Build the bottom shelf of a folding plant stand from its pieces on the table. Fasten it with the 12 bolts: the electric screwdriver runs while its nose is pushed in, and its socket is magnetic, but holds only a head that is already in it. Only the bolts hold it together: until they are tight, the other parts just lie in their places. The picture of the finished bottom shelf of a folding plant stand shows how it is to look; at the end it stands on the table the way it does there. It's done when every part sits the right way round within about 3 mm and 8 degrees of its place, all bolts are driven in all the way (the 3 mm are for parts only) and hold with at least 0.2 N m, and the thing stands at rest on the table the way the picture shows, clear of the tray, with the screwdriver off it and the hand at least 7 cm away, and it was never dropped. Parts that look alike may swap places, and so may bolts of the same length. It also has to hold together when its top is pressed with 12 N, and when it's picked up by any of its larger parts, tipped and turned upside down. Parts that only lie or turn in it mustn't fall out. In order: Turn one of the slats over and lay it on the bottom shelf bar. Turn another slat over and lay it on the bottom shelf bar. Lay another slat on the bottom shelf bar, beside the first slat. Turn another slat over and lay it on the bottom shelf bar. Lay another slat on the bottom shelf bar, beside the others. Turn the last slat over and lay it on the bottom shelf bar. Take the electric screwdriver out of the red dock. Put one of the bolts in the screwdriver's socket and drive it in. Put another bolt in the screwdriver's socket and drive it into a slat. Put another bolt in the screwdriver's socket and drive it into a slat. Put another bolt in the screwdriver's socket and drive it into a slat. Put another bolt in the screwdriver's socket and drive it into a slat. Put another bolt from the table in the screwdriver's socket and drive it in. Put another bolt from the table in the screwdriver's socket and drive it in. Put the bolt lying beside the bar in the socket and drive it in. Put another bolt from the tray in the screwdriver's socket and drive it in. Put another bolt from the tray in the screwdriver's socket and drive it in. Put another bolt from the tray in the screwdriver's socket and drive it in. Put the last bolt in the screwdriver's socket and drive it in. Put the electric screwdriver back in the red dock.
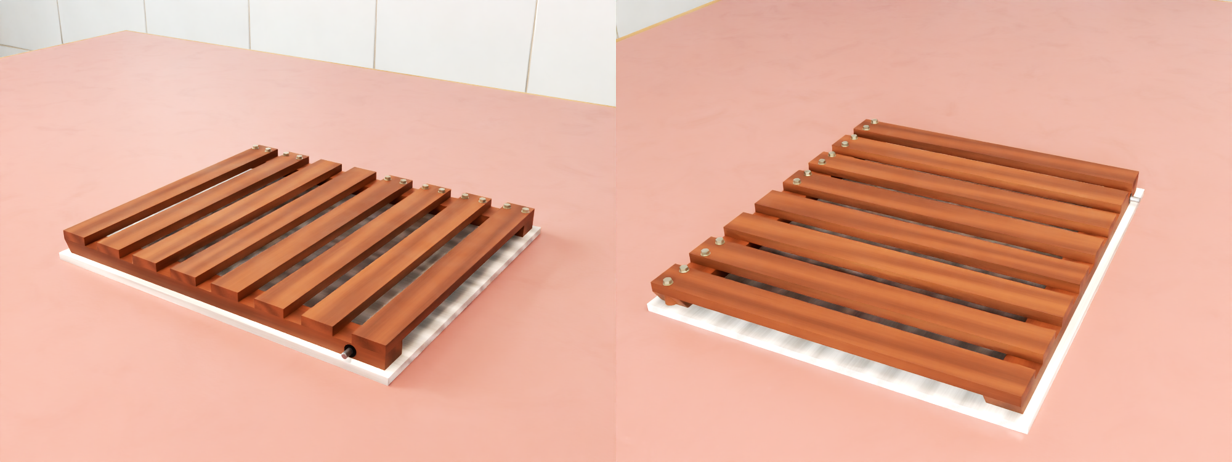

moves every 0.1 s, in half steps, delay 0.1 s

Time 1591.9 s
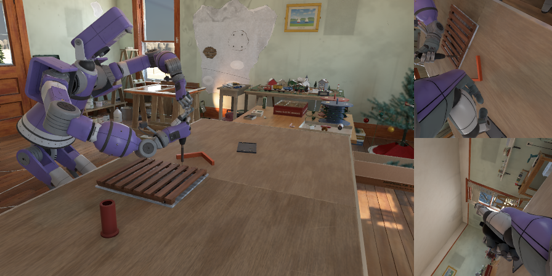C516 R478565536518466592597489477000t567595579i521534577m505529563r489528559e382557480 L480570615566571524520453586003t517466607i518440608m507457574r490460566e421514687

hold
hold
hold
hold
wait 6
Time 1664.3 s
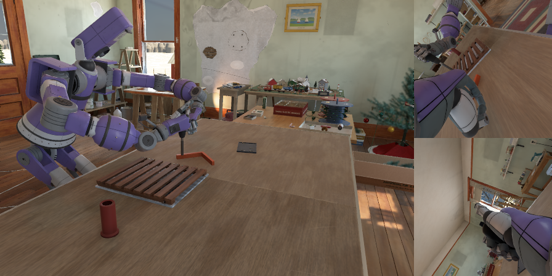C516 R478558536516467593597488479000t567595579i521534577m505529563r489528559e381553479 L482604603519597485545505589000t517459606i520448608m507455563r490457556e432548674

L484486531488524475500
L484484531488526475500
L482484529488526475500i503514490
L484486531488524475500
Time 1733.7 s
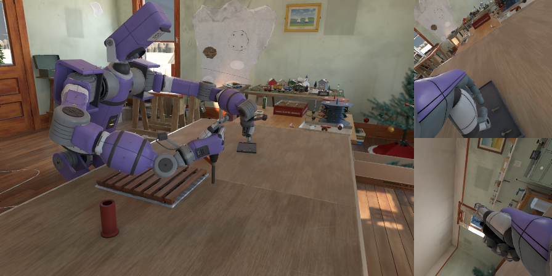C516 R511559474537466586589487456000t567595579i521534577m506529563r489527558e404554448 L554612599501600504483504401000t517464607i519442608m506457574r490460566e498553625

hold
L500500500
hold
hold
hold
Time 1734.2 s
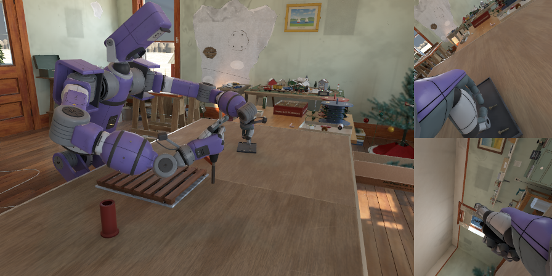C516 R511559474537466586589487456000t567595579i521534577m506529563r489527558e404554448 L554615599501600503483504401000t517464607i519442608m506457574r490460566e498554625

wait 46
L504504500
L510510501500502500500
L516518501500504500500
L520522502500504500500
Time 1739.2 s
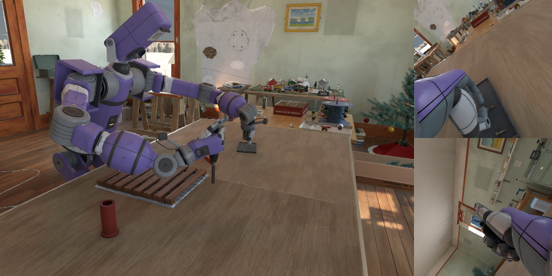C516 R511559474537466586589487456000t567595579i521534577m506529563r489527558e404554448 L555616599501600503483504402000t517464607i519442608m506457574r490460566e498554624

L516520501500504500500
L508514501
L502510502
L500508500
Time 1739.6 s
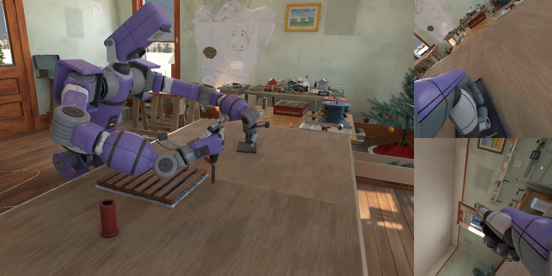C516 R511559474537466586589487456000t567595579i521534577m506529563r489527558e404554448 L558620599500600504480504402000t517464607i519442608m506457574r490460566e498556621

L500506500
hold
hold
hold
Lt500499499
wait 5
Lt500496500i500505500
hold
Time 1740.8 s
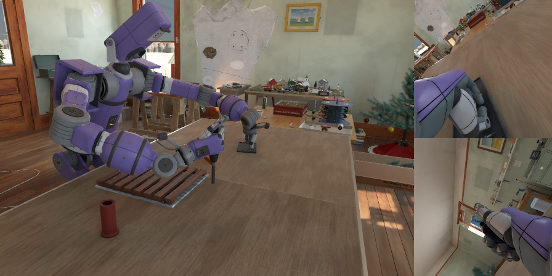C516 R511559474537466586589487456000t567595579i521534577m506529563r489527558e404554448 L558621599501600503480504402000t517464606i519442608m506457574r490460566e498556621

hold
Lt500497501i500504500
Lt500497501
Lt500501500i500501500
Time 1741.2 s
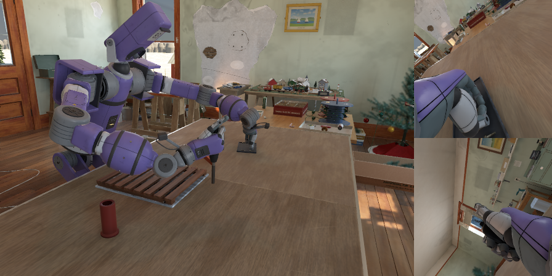C516 R511559474537466586589487456000t567595579i521534577m506529563r489527558e404554448 L558621599501600503480504402000t517460606i519447608m506457574r490460566e498556621

Lt501499498i501503498r500500499
Lt501497496i501505496m500500497r500500497
Lt501495496i501505496
Li501505497m500500497r500500497
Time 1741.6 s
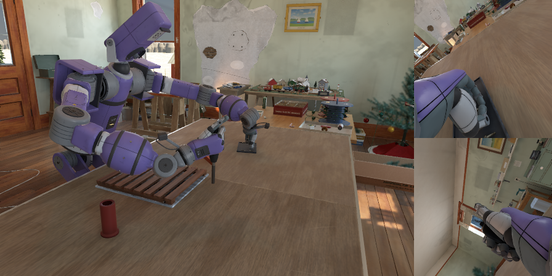C516 R511559474537466586589487456000t567595579i521534577m506529563r489527558e404554448 L558621599501600503480504402000t518460606i519447608m506457574r490460566e498556621

Lm500500497r500500497
Lm500500497
Lm500500497r500500497
Lm500500497r500499497
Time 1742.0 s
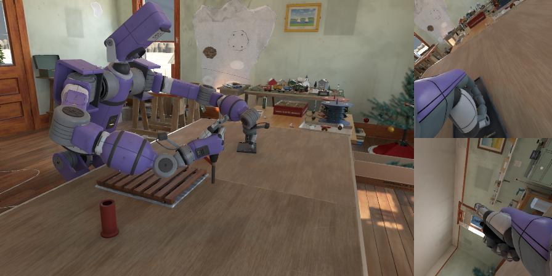C516 R511559474537466586589487456000t567595579i521534577m506529563r489527558e404554448 L558621599501600503480504402000t518460606i519448608m507457569r490460561e498556621

L500498500m500500497
L500494500m500500497r500499497
L500488500m500500497r500499498
L500482502m500499498
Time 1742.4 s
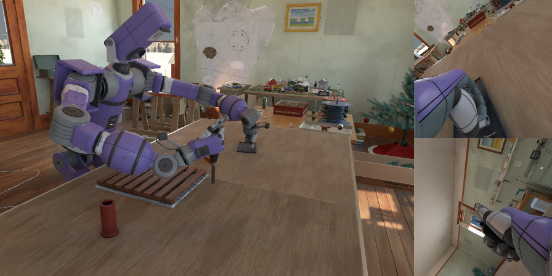C516 R511559474537466586589487456000t567595579i521534577m506529563r489527558e404554448 L558621599501600503480504402000t518460606i519448608m507457566r490459558e498556621

L500478502r500499499e504484506
L500478500m500499499r500499499
L500480500m500499499
hold
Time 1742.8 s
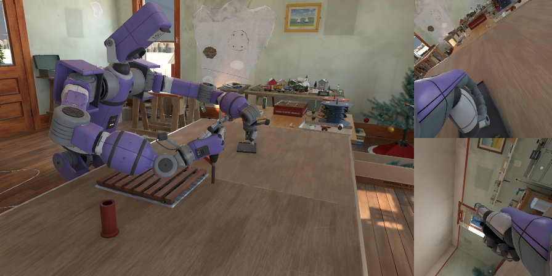C516 R511559474537466586589487456000t567595579i521534577m506529563r489527558e404555448 L558616599501600503480504402000t518460606i519448608m507456563r490457556e498554622

hold
hold
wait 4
Lt501492496i501507496m500500501r500500501
Lt501487493i502512493
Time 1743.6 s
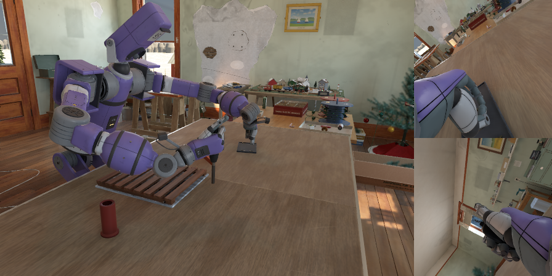C516 R511559474537466586589487456000t567595579i521534577m506529563r489527558e404555448 L558615599501600503480504402000t518460606i519448608m507455563r490457556e498553622

Lt502484491i503514491
Lt502484490i503514490
Li503515489r500500499
Lm500500499
